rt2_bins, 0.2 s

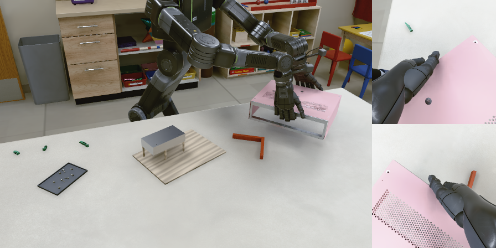R 582 -108 150, 23 67 -71, 17 -74 -65, 0, tips 63 97 79, 22 75 101, 5 73 104, -13 68 99, -32 64 86. L 586 45 139, 21 -50 -84, -21 -86 46, 0, tips 63 -96 79, 23 -75 101, 5 -73 104, -12 -68 99, -31 -63 87. Base. Camera 807 -1339 792, -44 73 -52, 86 51 0

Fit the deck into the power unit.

0 129 130 109 128 128 128 255 128 128 128 128 128 128 128 128 128 128 128 128 128 128 128 129 129 109 127 129 128 255 128 128 128 128 128 128 128 128 128 128 128 128 128 128 128 128 128 128
